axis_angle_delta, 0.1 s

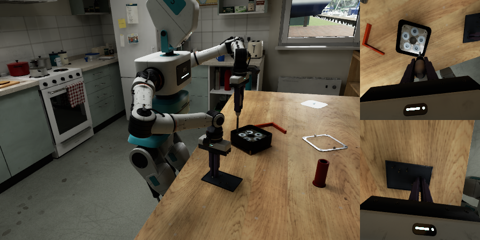R 376 -292 15, 0 0 -100, -96 27 0, 6. L 421 23 212, 0 0 -100, -26 -97 0, 29. Base. Camera 588 -1168 650, -35 85 -39, 93 36 -5

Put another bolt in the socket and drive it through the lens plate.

right position: 0.0 0.0 -0.2; rotation: -0.91 0.36 -0.23 0.1; gripper: 0.8
left position: -0.3 -0.1 -0.2; gripper: 0.0
base: 0.0 0.0 0.0
